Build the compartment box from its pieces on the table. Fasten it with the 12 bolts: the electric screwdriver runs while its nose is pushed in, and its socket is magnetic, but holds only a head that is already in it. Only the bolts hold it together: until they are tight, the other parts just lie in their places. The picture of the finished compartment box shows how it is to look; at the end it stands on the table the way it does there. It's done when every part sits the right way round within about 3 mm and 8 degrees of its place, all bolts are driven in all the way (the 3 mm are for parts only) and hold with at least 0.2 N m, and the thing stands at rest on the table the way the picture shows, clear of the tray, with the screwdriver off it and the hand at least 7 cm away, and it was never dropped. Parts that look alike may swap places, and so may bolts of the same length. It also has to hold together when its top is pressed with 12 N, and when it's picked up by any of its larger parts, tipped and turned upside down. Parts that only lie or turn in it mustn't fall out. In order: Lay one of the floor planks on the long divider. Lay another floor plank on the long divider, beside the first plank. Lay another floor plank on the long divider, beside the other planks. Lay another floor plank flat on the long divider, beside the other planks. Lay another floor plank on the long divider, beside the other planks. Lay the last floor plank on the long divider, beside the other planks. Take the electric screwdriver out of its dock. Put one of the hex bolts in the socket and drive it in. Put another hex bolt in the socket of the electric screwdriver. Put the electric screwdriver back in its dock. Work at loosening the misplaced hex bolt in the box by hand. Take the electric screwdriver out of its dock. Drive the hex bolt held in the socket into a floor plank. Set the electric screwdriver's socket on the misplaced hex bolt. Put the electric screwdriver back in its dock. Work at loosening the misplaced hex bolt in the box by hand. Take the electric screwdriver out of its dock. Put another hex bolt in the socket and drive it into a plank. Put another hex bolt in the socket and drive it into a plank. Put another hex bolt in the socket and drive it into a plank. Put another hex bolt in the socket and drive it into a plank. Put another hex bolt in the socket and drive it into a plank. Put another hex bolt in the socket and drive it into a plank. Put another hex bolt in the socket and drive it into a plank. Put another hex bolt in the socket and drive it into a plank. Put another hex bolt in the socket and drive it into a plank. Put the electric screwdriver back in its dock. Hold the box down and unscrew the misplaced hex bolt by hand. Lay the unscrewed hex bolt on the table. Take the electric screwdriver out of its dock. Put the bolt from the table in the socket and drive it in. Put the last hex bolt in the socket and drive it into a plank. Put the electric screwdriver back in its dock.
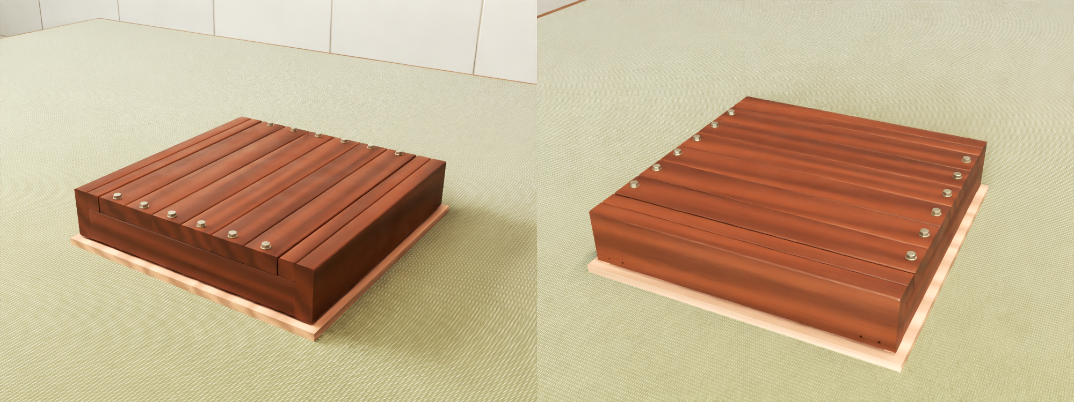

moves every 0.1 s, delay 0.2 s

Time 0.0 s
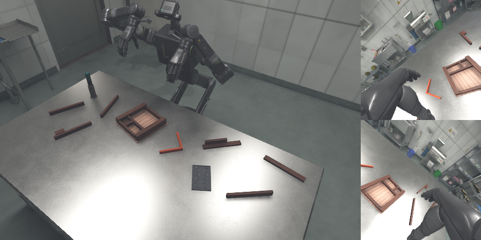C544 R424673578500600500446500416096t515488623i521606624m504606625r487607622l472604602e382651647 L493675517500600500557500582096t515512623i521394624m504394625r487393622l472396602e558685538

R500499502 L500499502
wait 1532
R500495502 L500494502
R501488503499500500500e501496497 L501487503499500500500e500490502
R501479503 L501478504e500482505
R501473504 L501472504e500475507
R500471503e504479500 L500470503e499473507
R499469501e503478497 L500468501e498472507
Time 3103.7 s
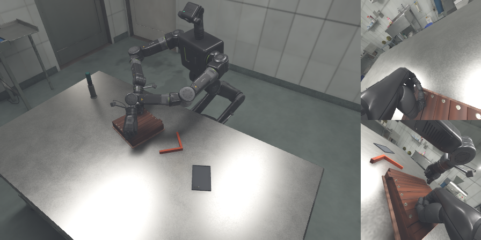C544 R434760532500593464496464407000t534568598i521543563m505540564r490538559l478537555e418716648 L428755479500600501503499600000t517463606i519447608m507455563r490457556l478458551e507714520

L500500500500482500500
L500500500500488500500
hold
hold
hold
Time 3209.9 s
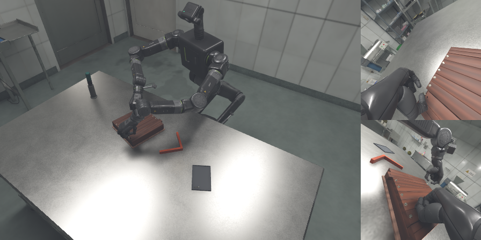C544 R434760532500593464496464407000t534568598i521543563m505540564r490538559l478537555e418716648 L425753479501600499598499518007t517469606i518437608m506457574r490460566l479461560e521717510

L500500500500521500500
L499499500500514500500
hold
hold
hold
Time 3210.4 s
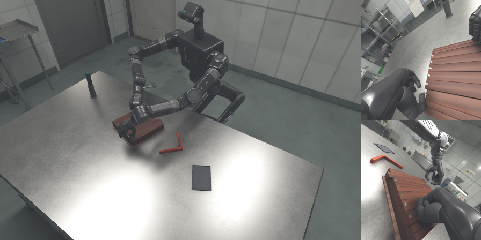C544 R434760532500593464496464407000t534568598i521543563m505540564r490538559l478537555e418716648 L425752479500600500598500479007t517469606i518437608m506457574r490460566l479461560e514711513

hold
hold
hold
hold
hold
hold
hold
hold
hold
hold
hold
hold
hold
hold
hold
Rt499488509
hold
hold
hold
hold
Rt498488510
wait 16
Li500501500
L501500500500497500500t500498500
L501500500500492500500t500497499i500503499m500500499r500500499l500500499
L501501500500487499500t501495498i501505497m500500497r500500497l500500497
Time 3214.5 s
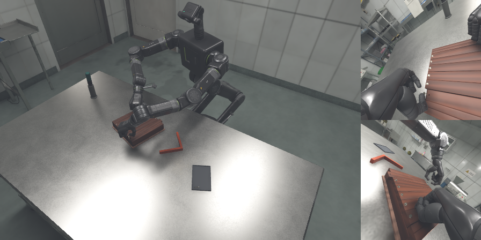C544 R433760532500593464496464407000t534568598i521543563m505540564r490538559l478537555e418716648 L425752479500600499598500479007t517469606i518438608m506457574r490460566l479461560e513711514

L501501500500484500500t501493498i501507497m500500497l501500497e514507492
L500501500500482500500t501495498m500500497r500500497l501500497
L500501500500482500500t500496499m500500497r500500497l501500497
L500501501500482500500t500497499i500502500m500500497r500500497
L500501500500482500500t499504503i499496503m500499503r500499504l499499503
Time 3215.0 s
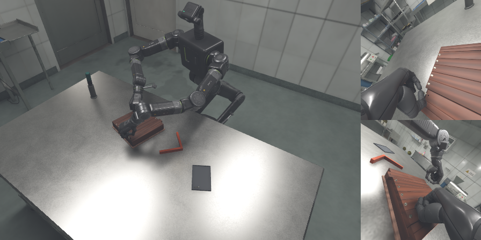C544 R433760532500593464496464407000t534568598i521543563m505540564r490538559l478537555e418716648 L425753479500600499600500502000t518462604i519445605m506457571r490460563l480461557e519714511

L500502500500482500500r500499504
L500501500500482500500
L501501500500481500500m500500502r500500502
L501501500500482500500l500501501
L500501500500484500500
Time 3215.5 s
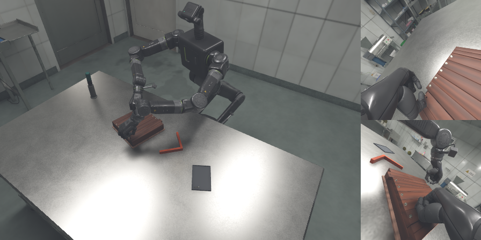C544 R433760532500593464496464407000t534568598i521543563m505540564r490538559l478537555e418716648 L426754479500600500593500537001t518464606i518441608m506456572r490459565l478460559e522717510

L500501501501488500500m500500501
L500502500500492500500
L500503500
Rt497488509
L500501500
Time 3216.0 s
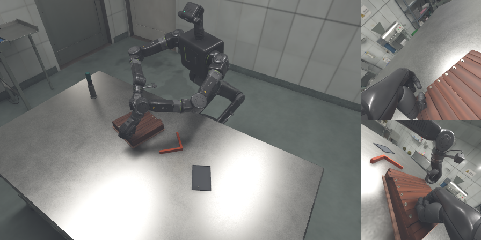C544 R433760532500593464496464407000t534568598i521543563m505540564r490538559l478537555e418716648 L426755479500600500583500556001t518465607i518441608m507456574r490459566l478461560e522718510

hold
hold
Rt498489510 L500500501
hold
hold
hold
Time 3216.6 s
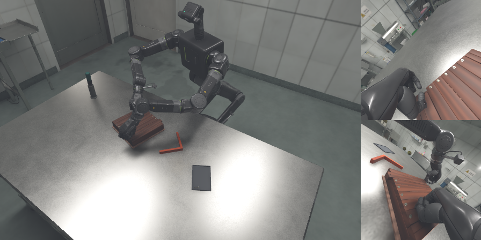C544 R434760532500593464496464407000t534568598i521543563m505540564r490538559l478537555e418716648 L426755479500600500583500556001t518465607i518441608m507456574r490459566l478461560e522719510

hold
hold
Lt500496500i501505500
Rt498489509
Lt500501500i500505500
Lt500501499i500500499
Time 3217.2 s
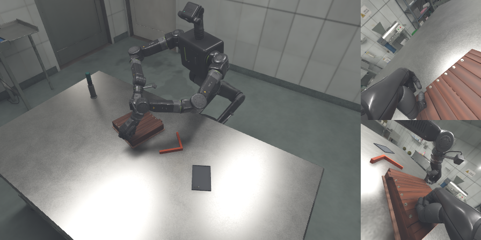C544 R434760532500593464496464407000t534568598i521543563m505540564r490538559l478537555e418716648 L426755479500600500583500556000t517464607i519442608m507456574r490459566l478461560e522719510

Lt500498498i500502498m500500499r500500499l501500499
Lt501493497i501505497m500500497r500500497l501500497
Lt501490495i501508496
Lm500500497r500500497l501500497
Li502508496m500500497r500500497l501500497
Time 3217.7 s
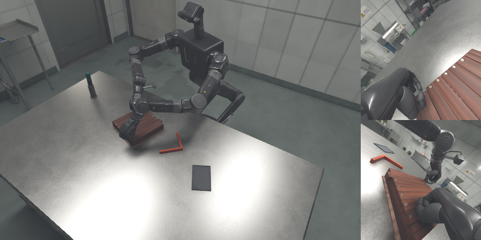C544 R434760532500593464496464407000t534568598i521543563m505540564r490538559l478537555e418716648 L426755479500600500583500556000t517464606i519447607m507456573r490459565l479461558e522719510

Lm500500497
Li501508495m500500497r500500497l500500498
Lm500500497l500500498
Lt502490495m500500497r499500497l500499498
Lm500500497
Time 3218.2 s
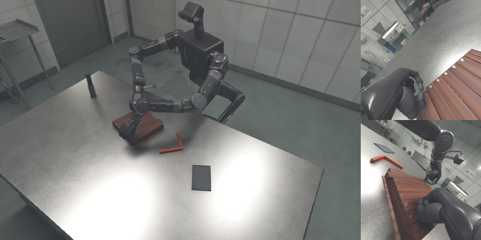C544 R434760532500593464496464407000t534568598i521543563m505540564r490538559l478537555e418716648 L426755479500600500583500556000t517463606i521448607m507456568r491460560l480461554e522719510

Lm500500497r500499498l500499499
L500500500501499500500m500499498l500499499
L500500500500493500500r500499499
L500500500500486500500r499499499l500499499
L500500500500482500500e494498502
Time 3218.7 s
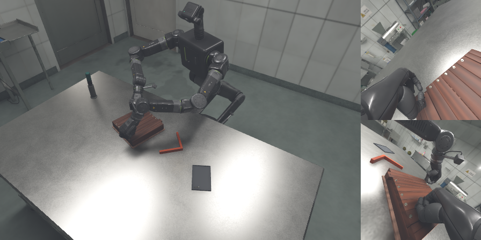C544 R434760532500593464496464407000t534568598i521543563m505540564r490538559l478537555e418716648 L426755479500600500583500556000t517463606i519447608m507456564r490459557l479460552e522719510

L501500501500481500500r500499499l500499500
L501500500500480499500r500499499
L500500500500481499500
L500500500500481500500
L500500501500481500500
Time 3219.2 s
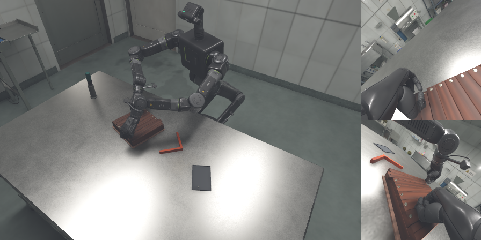C544 R434760532500593464496464407000t534568598i521543563m505540564r490538559l478537555e418716648 L427755479500600500562500579000t517463606i519447608m507455563r490458556l478458551e519718512

L500500501500481500500
L500500500500481499500
Rt499489509 L500500500500481499500
L500500501500480500500
L500500501500480500500
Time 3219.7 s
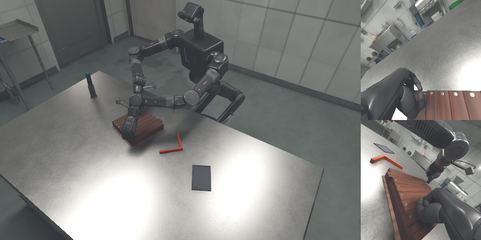C544 R434760532500593464496464407000t534568598i521543563m505540564r490538559l478537555e418716648 L427755479500600501532499595000t517463606i519447608m507455563r490457556l478458551e512717516

L500500501500481500500t503491495
L500500501500481500500
Rt498489509 L500500501500481500500
L499501501500481499500
L499501501500482499500t501491495
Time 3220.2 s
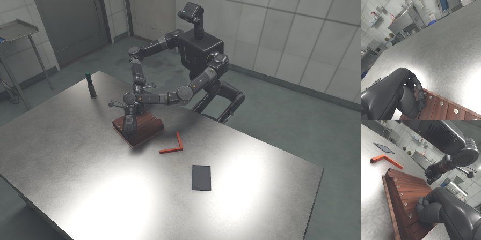C544 R433760532500593464496464407000t534568598i521543563m505540564r490538559l478537555e418716648 L427755479500600501497499600000t518463606i519447608m507455563r490457556l478458551e503714524

L500500501500488500500
L500500501i502509494
hold
hold
hold
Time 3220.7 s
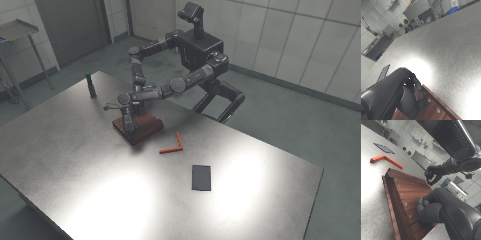C544 R433760532500593464496464407000t534568598i521543563m505540564r490538559l478537555e418716648 L427755480500600501473499596000t518463606i519447608m507455563r490457556l478458551e494707533

Lt501492496i502508495
L500499500
Lt501493497i501507495
L500498500t501494497
Lt501494498i499504499
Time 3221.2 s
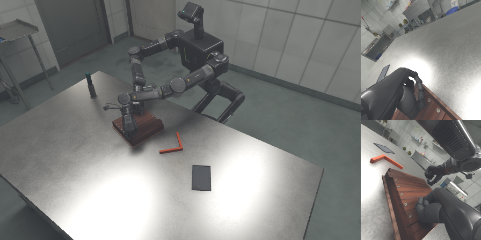C544 R433760532500593464496464407000t534568598i521543563m505540564r490538559l478537555e418716648 L427755480500600501473499596000t518461605i522450606m507455563r490457556l478458551e494707533

L501497499r500499500
hold
L500500500t501494497i500505497
hold
hold
